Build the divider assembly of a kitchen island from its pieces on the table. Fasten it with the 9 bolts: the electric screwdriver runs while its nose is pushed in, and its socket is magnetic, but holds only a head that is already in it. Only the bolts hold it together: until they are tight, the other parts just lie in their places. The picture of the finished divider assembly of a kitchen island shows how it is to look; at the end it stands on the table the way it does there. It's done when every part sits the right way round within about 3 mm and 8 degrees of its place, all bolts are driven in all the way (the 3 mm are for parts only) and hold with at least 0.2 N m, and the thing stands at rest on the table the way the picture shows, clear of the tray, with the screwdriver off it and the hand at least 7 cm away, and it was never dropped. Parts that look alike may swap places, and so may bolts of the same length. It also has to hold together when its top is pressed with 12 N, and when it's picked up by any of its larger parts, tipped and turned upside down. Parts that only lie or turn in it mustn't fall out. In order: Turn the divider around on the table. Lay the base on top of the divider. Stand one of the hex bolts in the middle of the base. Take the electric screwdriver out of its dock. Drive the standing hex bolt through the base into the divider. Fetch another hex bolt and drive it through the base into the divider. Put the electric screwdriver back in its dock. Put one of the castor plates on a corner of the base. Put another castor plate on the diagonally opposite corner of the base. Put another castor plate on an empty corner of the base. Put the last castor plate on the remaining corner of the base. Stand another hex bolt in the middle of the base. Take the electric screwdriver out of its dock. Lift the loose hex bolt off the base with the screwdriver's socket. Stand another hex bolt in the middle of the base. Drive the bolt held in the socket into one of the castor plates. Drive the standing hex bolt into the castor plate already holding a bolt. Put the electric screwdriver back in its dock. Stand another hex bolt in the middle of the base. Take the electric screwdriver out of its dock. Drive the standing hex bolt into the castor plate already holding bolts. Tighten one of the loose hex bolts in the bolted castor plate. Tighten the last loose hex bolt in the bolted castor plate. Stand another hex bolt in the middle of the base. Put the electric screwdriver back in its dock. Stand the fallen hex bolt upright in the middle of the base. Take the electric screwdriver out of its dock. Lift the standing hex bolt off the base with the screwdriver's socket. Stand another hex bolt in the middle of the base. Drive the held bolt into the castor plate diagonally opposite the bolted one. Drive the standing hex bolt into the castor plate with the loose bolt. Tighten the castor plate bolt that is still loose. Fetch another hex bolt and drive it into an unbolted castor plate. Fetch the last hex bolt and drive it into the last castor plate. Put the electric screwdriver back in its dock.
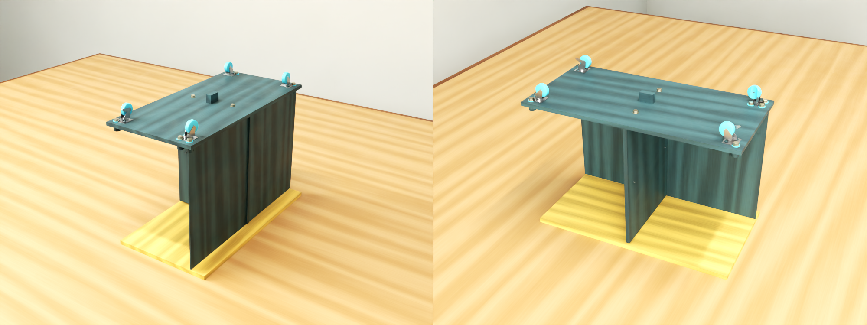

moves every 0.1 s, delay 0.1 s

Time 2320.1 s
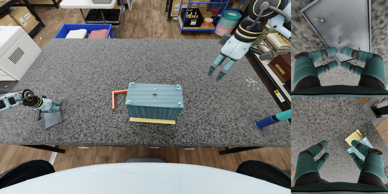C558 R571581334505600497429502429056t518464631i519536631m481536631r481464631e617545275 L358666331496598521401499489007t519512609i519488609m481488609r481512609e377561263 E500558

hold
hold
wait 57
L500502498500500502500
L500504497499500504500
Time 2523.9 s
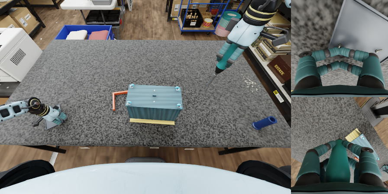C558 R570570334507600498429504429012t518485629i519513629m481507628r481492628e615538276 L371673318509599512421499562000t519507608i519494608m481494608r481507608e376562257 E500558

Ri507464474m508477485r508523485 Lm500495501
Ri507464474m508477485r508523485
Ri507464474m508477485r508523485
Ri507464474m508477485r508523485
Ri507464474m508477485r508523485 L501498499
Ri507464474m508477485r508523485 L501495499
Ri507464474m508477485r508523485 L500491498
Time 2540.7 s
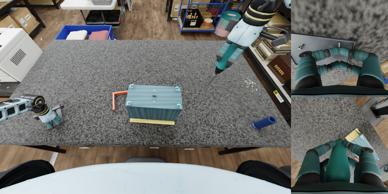C558 R570570334507600498429504429012t518485629i519513629m481507628r481492628e615538276 L362673311489599490561499421000t519506609i519493609m481495609r481505608e377564261 E500558

Ri506464475m507477485r507523485 Lt500501500i500499500m500499500r500501500
Ri506464475m507477485r507523485 Lt500503500i500497500m500497500r500503500
Ri506464475m507477485r507523485 Lt500505500i500495500m500495500r500505500
Ri506464475m507477485r507523485 Lt500506500i500494500m500495500r500505500
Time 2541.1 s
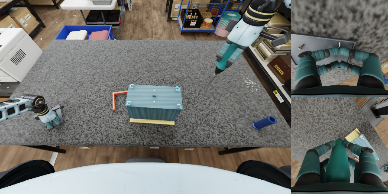C558 R570570334507600498429504429012t518485629i519513629m481507628r481492628e615538276 L362673311489599490561499421000t519507609i519492609m481492609r481508609e377564260 E500558

Ri506464475m507477485r507523485 Lt500504500i500496500
Ri506464475m507477485r507523485
Ri506464475m507477485r507523486
Ri506464475m507477485r507523486 L501497499
Ri506464475m507477485r507523485 L501495499
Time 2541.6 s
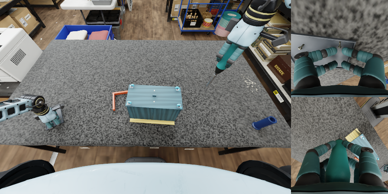C558 R570570334507600498429504429012t518485629i519513629m481507628r481492628e615538276 L362673311489599490561499421008t519512609i519488610m481488609r481512609e377564261 E500558

Ri506464475m507477485r507523485 L501491499
Ri506464475m507477485r507523485 L500488499
Ri506464475m507477485r507523486 L500489499
Ri506464475m507477485r507523486
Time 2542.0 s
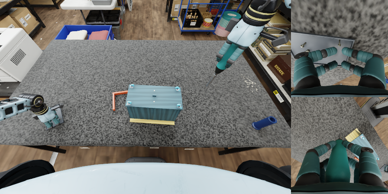C558 R570570334507600498429504429012t518485629i519513629m481507628r481492628e615538276 L362670311489599490561499421008t519512609i519488610m481488609r481512609e376562259 E500558

Ri506464475m507477485r507523485
Ri506464475m507477485r507523485
Ri506464475m507477485r507523485
Ri506464475m507477485r507523486
Ri506464475m507477485r507523486
Ri506464475m507477485r507523485
Ri506464475m507477485r507523485 L499499498
Ri506464475m507477485r507523485 L496501496
Ri506464475m507477485r507523486 L493502494500500501500
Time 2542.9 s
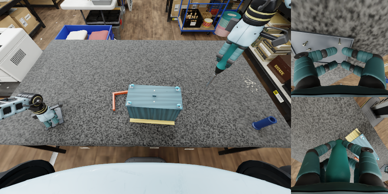C558 R570570334507600498429504429012t518485629i519513629m481507628r481492628e615538276 L363669311489599490561499421008t519512609i519488610m481488609r481512609e376562259 E500558

Ri506464475m507477485r507523486 L494502495
Ri506464475m507477485r507523486
Ri506464475m507477485r507523485
Ri506464475m507477485r507523485
